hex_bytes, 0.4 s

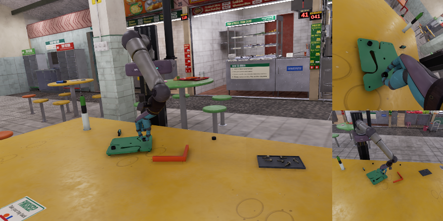R -129 370 1124, 0 100 1, -76 0 64, 7, tips 15 31 124, 16 61 126, 7 44 67, -10 42 59, -21 41 54. Base. Camera 421, -2 22 98, 100 8 0

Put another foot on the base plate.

8287D084D7FC7FD7D6FFF800800800800800800800800800800800800800800800800800800
